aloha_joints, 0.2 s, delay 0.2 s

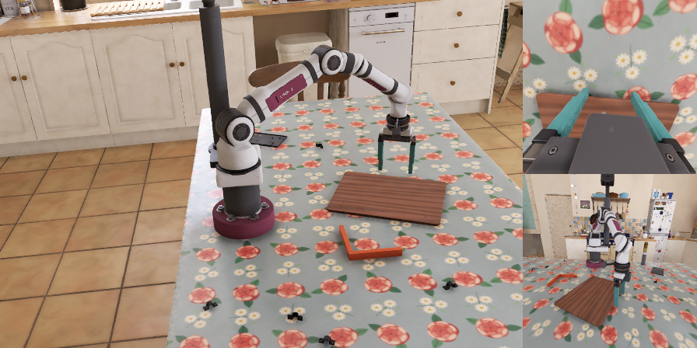R joints -23 60 66 -17 63 -61, 476 203 29, 0 1 -100, 92 -40 0, 80. Camera 45 -1306 819, 1 89 -46, 100 -4 -7
[-0.400, 1.048, 1.157, -0.295, 1.103, -1.062, 1.00]

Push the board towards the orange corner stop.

[-0.383, 1.054, 1.207, -0.274, 1.035, -1.059, 1.00]
